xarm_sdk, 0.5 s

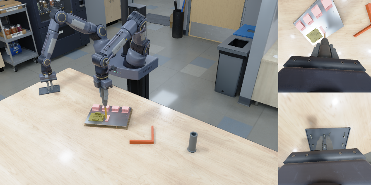R 508 -283 20, 0 -1 -100, 85 -52 1, 9. L 554 311 206, 1 -1 -100, 18 98 -1, 31. Base. Camera 1390 1195 1007, -67 -51 -54, -60 80 -2
right.set_servo_cartesian([508.3, -282.8, 20.4, 179.6, 0.4, 58.6])
right.set_gripper_position(72)
left.set_servo_cartesian([553.9, 310.8, 206.4, -179.4, 0.9, 169.9])
left.set_gripper_position(241)
base.move(0.0, 0.0, 0.0)

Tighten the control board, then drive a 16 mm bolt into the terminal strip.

right.set_servo_cartesian([506.9, -281.7, 15.5, 180.2, 0.5, 58.7])
right.set_gripper_position(75)
left.set_servo_cartesian([553.5, 310.5, 203.6, -179.3, 0.8, 169.8])
left.set_gripper_position(0)
base.move(-0.1, 0.0, 0.0)
